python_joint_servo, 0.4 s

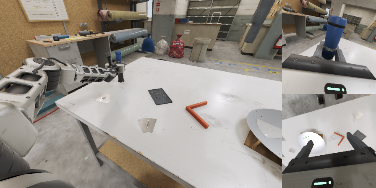R joints 129 17 -85 73 -56 115 -115, 397 -69 367, 0 0 -100, 0 100 0, 110. L joints 90 56 -118 61 -27 -33 -44, 687 552 133, 92 39 -1, 39 -92 0, 34. Torso joints 264. Base. Head 31 35. Camera 115 45 394, 70 42 -57, 51 -86 0
right.servo_j([2.257, 0.305, -1.480, 1.266, -0.983, 2.012, -2.009])
right.gripper.move(0.110)
left.servo_j([1.570, 0.983, -2.051, 1.066, -0.478, -0.582, -0.759])
left.gripper.move(0.034)
torso.move(0.264)
base.move(0.000, 0.000, 0.000)
head.move(0.538, 0.611)

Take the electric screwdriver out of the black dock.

right.servo_j([2.246, 0.319, -1.482, 1.299, -0.985, 1.994, -1.997])
left.servo_j([1.620, 1.004, -2.048, 1.098, -0.427, -0.566, -0.829])
left.gripper.move(0.000)
torso.move(0.271)
